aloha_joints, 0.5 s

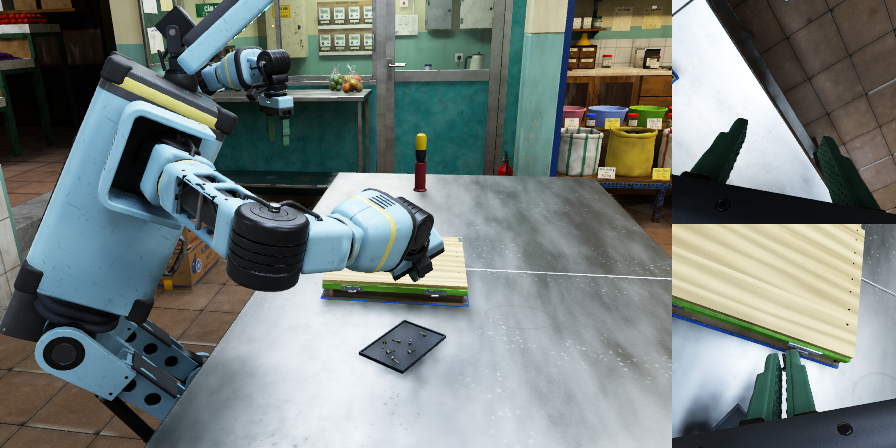R joints 93 76 -76 110 -80 43 -70, 519 -316 91, 39 53 -75, 90 -6 42, 6. L joints 147 66 -96 123 -70 99 -105, 399 302 267, 0 1 -100, -28 96 1, 66. Torso joints 371. Base. Camera 37 -1216 563, 31 89 -34, 94 -34 -3
[2.565, 1.145, -1.679, 2.149, -1.228, 1.736, -1.841, 0.60, 1.629, 1.332, -1.333, 1.914, -1.397, 0.755, -1.228, 0.05, 0.371, 0.000, 0.000, 0.000]

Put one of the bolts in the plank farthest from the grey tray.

[2.560, 1.146, -1.683, 2.151, -1.232, 1.731, -1.842, 0.60, 1.818, 0.986, -1.392, 1.822, -1.852, 0.988, -1.287, 0.00, 0.373, 0.000, 0.000, 0.000]
